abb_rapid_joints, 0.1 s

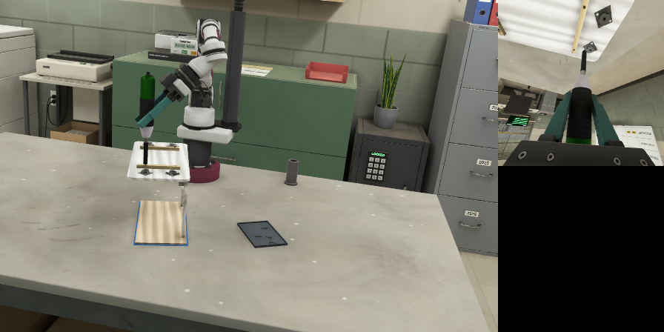R joints -18 35 66 -72 87 64, 539 -2 323, 35 -62 -70, 87 50 0, 36. Camera 1778 473 669, -94 -15 -32, -19 98 9
MoveAbsJ [-18.0,34.8,66.5,-71.6,87.5,64.2], vmax, fine, tool0;
g_MoveTo 35.6;

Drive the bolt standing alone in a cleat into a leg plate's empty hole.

MoveAbsJ [-18.1,34.6,66.8,-71.6,87.3,64.5], vmax, fine, tool0;
g_MoveTo 0.5;
